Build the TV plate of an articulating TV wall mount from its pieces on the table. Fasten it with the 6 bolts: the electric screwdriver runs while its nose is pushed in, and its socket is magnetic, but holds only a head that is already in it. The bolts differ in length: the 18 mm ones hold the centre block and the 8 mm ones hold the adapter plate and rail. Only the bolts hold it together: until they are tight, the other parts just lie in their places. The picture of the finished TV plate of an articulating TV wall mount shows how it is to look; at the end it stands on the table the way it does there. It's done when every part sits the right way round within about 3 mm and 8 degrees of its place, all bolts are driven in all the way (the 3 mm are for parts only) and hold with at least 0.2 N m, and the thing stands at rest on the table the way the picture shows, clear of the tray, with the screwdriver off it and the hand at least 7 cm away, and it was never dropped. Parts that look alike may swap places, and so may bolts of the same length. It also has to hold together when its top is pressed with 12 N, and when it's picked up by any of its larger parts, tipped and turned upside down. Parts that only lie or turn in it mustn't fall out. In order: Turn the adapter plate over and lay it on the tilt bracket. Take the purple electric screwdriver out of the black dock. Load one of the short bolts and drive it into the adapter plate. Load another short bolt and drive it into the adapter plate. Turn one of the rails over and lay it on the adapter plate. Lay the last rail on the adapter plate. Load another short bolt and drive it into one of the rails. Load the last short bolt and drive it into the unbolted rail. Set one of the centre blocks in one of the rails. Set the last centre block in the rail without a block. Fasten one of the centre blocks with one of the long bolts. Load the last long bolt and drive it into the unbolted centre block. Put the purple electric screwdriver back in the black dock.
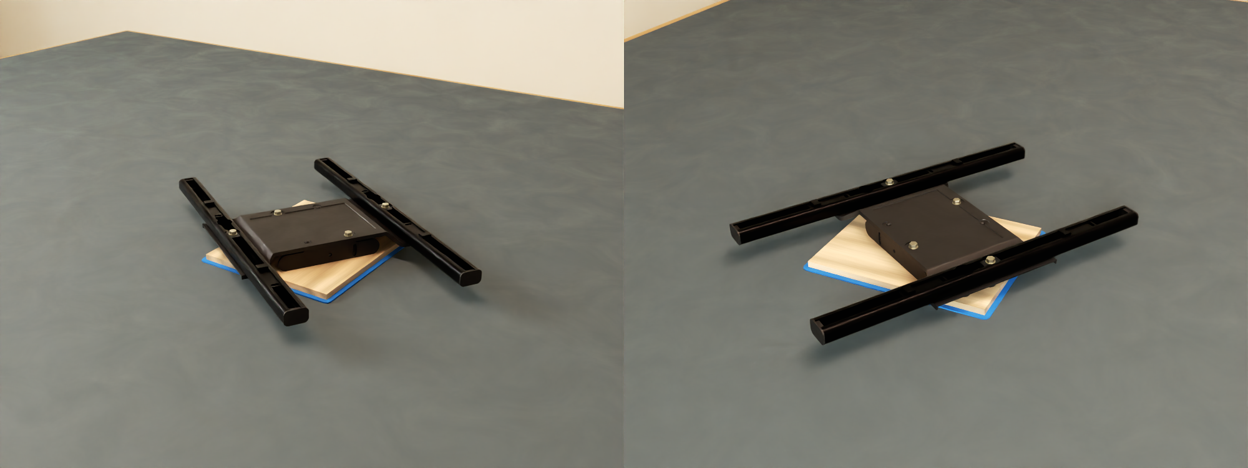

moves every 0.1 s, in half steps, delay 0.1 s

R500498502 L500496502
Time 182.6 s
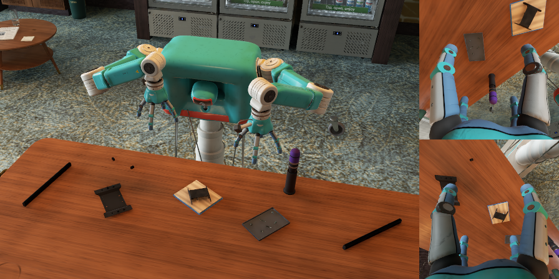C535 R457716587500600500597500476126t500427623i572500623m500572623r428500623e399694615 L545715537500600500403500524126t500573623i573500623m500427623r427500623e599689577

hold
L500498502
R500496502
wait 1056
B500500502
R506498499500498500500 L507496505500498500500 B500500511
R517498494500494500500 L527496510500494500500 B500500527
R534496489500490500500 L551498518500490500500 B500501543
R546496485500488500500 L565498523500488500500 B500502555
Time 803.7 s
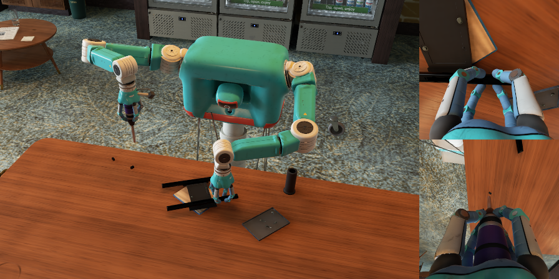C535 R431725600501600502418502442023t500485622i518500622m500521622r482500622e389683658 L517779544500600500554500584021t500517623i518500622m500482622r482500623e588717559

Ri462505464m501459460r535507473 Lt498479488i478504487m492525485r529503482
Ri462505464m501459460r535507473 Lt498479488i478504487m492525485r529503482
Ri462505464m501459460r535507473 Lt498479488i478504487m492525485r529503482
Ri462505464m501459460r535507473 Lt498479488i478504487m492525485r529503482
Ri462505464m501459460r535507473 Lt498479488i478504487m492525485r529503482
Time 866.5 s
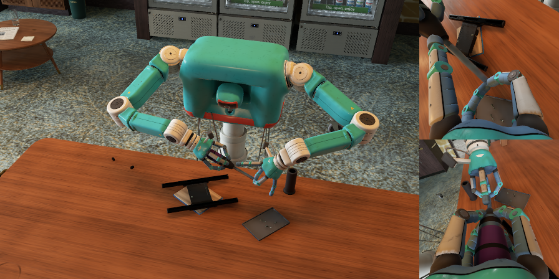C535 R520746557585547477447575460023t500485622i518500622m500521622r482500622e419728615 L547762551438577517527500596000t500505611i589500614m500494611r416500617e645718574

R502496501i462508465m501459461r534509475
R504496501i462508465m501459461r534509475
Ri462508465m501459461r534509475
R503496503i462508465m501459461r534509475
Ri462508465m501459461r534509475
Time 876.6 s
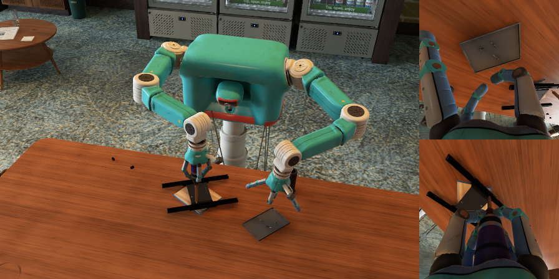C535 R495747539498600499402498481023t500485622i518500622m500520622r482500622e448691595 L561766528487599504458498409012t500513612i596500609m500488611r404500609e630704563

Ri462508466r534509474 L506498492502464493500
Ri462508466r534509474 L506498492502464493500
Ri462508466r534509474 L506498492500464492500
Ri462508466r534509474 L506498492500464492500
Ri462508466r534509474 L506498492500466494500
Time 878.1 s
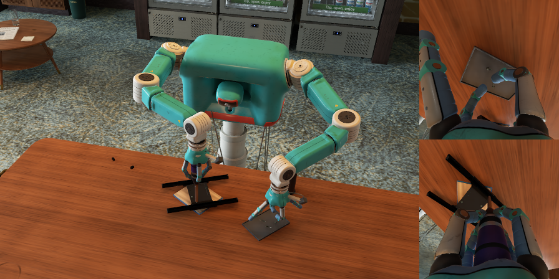C535 R495747539498600499402498481023t500485622i518500622m500520622r482500622e448690595 L564779522500600500531500405015t500514612i596500609m500486611r404500609e623708561

Ri462508466r534509474
Ri462508466r534509474
Ri462508466r534509474
Ri462508466r534509474
Ri462508466r534509474
Ri462508466r534509474
Ri462508466r534509474
Ri462508466r534509474
Ri462508466r534509474
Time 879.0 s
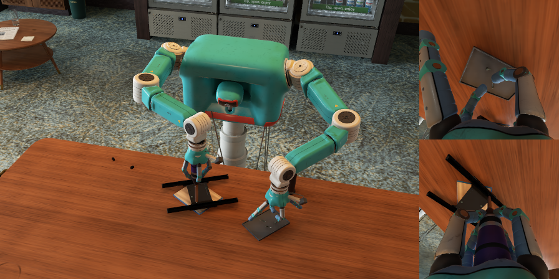C535 R495747539498600499402498481023t500485622i518500622m500520622r482500622e448690595 L564779522500600500530500405015t500515612i596500609m500486611r404500609e623708561

Ri462508466r534509474
Ri462508466r534509474
Ri462508466r534509474
Ri462508466r534509474
Ri462508466r534509474
Ri462508466r534509474
Ri462508466r534509474
Ri462508466r534509474
Ri462508466r534509474
Ri462508466r534509474
Ri462508466r534509474
Ri463508466r534509474
Ri463508466r534509474
Ri463508466r534509474
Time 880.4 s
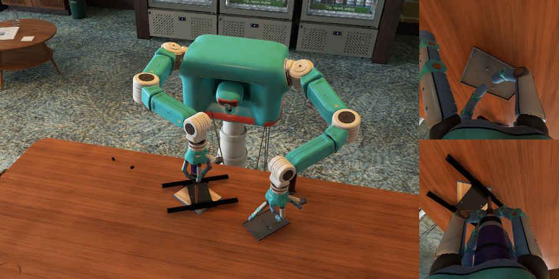C535 R495747539498600499402498481023t500485622i518500622m500520622r482500622e448690595 L564779522500600500530500405015t500515612i596500609m500486611r404500609e623708561

Ri462508466r534509474
Ri463508466r534509474
Ri463508466r535509474
Ri463508466r535509474
Ri463508466m501459462r535509474
Ri463508466r535509474
Ri463508466r535509474
Ri463508466m501459461r535509473
Ri463508466r535509473
Ri463508466r535509474
Ri463508466m501459462r535509474
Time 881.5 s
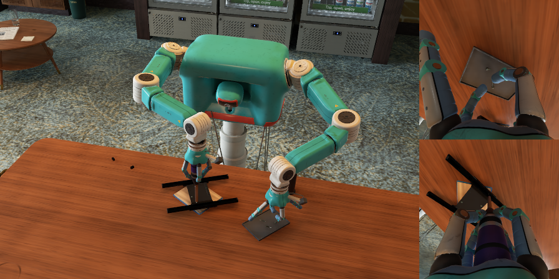C535 R495747539498600499402498481023t500485622i518500622m500520622r482500622e448690595 L564779522500600500530500405015t500515612i596500609m500486611r404500609e623708561

Ri463508466r535509474
Ri463508466r535509473
Ri463508466m501459461r535509473
Ri463508466r535509473
Ri463508466r535509473
Ri463508466m501459462r535509474
Ri463508466r535509474
Ri463508466r535509473
Ri463508466m501459461r535509473
Ri463508466r535509473
Ri463508466r535509473
Ri463508466m501459462r535509474
Ri463508466r535509473
Ri463508466r535509473
Ri463508466m501459461r535509473
Ri463508466r535509473
Ri463508466r535509473
Ri463508466m501459462r535509473
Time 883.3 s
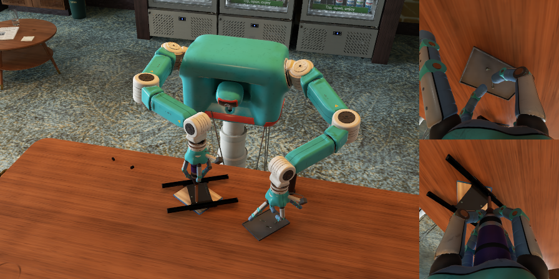C535 R495747539498600499402498481023t500485622i518500622m500520622r482500622e448690595 L564779522500600500530500405015t500515612i596500609m500486611r404500609e623708561

Ri463508466r535509473
Ri463508466r535509473
Ri463508466m501459461r535509473
Ri463508466r535509473
Ri463508466r535509473
Ri463508466m501459462r535509473
Ri463508466r535509473
Ri463508466r535509473
Ri463508466m500459461r535509473
Ri463508466r535509473
Ri463508466r535509473
R501500502i463508466m500459462r535509473
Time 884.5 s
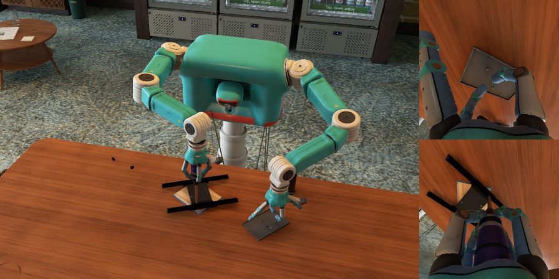C535 R495747539498600499402498481023t500485622i518500622m500520622r482500622e448690595 L564779522500600500530500405015t500515612i596500609m500486611r404500609e623708561

R501508502i463508466r535509473
R501512502i463508466r535509473
R501512502i463508466m500459461r535509473
R501508502i463508466r535509473
Ri463508466r535509473
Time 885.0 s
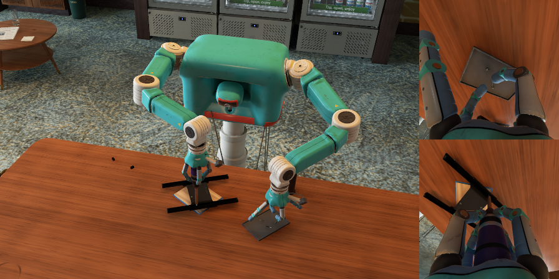C535 R495751539498600499402498481023t500485622i518500622m500520622r482500622e448692595 L564779522500600500530500405015t500515612i596500609m500486611r404500609e623708561

Ri463508466m500459462r535509473
Ri463508466r535509473
Ri463508466r535509473
Ri463508466m500459461r535509473
Ri463508466r535509473
Ri463508466r535509473
Ri463508466m500459462r535509473
R502496501i463508466r535509473
R502498501i463508466r535509473
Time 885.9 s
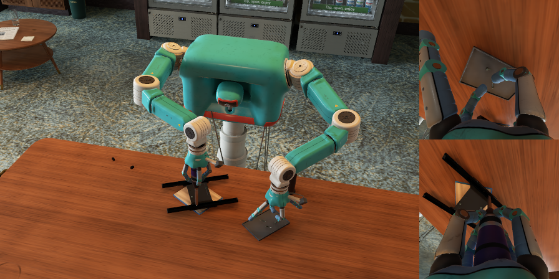C535 R495751539498600499402498481023t500485622i518500622m500520622r482500622e448693595 L564779522500600500530500405015t500515612i596500609m500486611r404500609e623708561

R501500502i463508466m500459461r535509473
R501500502i463508466r535509473
R501500502i463508466r535509473
Ri463508466m500459462r535509473
R501498502i463508466r535509473
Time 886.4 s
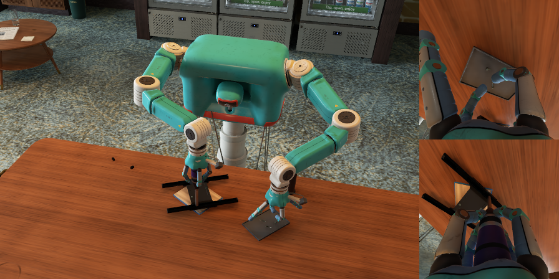C535 R495752539498600499402498481023t500485622i518500622m500520622r482500622e448693595 L564779522500600500530500405015t500515612i596500609m500486611r404500609e623708561

R501500502i463508466r535509473
R501500502i463508466m500459461r535509473
R501500502i463508466r535509473
R501502502i463508466r535509473
R501502502i463508466m500459462r535509473
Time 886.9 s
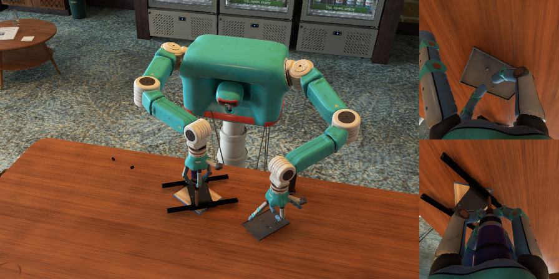C535 R495754539498600499402498481023t500485622i518500622m500520622r482500622e448694595 L564779522500600500530500405015t500515612i596500609m500486611r404500609e623708561

Ri463508466r535509473
Ri463508466r535509473
Ri463508466r535509473
Ri463508466r535509473
Ri463508466r535509473
Ri463508466r535509473
Ri463508466r535509473
Ri463508466r535509473
Ri463508466r535509473
Ri463508466r535509473
R501500502i463508466r535509473
R501502502i463508466r535509473
R501504502i463508466r535509473
Ri463508466r535509473
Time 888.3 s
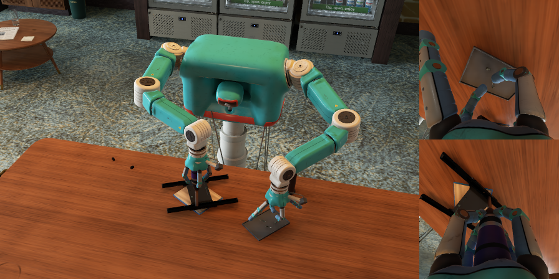C535 R495754539498600499402498481023t500485622i518500622m500520622r482500622e448694595 L564779522500600500530500405015t500515612i596500609m500486611r404500609e623708561

R501504502i463508466r535509473
Ri463508466r535509473
R500504500i463508466r535509473
R500506500i463508466r535509473
Ri463508466r535509473
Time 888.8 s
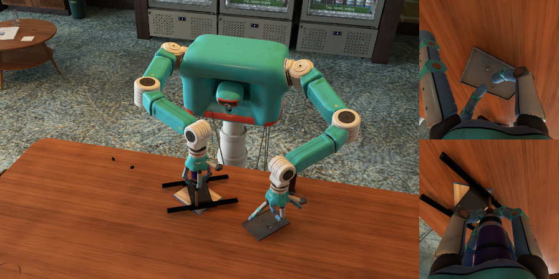C535 R495755539498600499402498481023t500485622i518500622m500520622r482500622e449695595 L564779522500600500530500405015t500515612i596500609m500486611r404500609e623708561

R501504502i463508466r535509473
Ri463508466r535509473
R501504502i463508467r535509473
Ri463508467r535509473
Ri463508467r535509473
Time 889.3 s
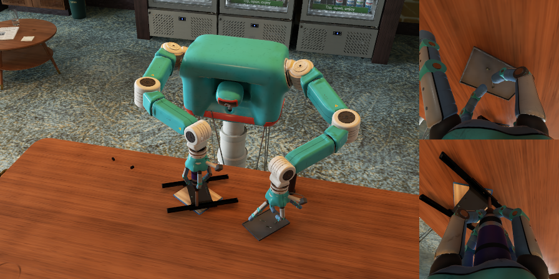C535 R495755539498600499402498481023t500485622i518500622m500520622r482500622e449695595 L564779522500600500530500405015t500515612i596500609m500486611r404500609e623708561

R500506500i463508467r535509473
Ri463508467r535509473
R501504502i463508467r535509473
Ri463508467r535509473
Ri463508467r535509473
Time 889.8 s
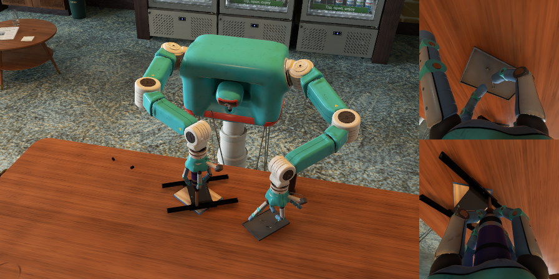C535 R495755539498600499402498481023t500485622i518500622m500520622r482500622e449695595 L564779522500600500530500405015t500515612i596500609m500486611r404500609e623708561

Ri463508467r535509473
Ri463508467r535509473
R498504501i463508467r535509473
Ri463508467r535509473
R501504502i463508467r535509473
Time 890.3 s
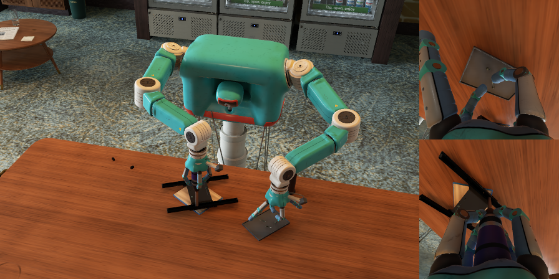C535 R495755539498600499402498481023t500485622i518500622m500520622r482500622e449695595 L564779522500600500530500405015t500515612i596500609m500486611r404500609e623708561

R501504502i463508467r535509473
Ri463508467r535509473
Ri463508467r535509473
R500506500i463508467r535509473
Ri463508467r535509473
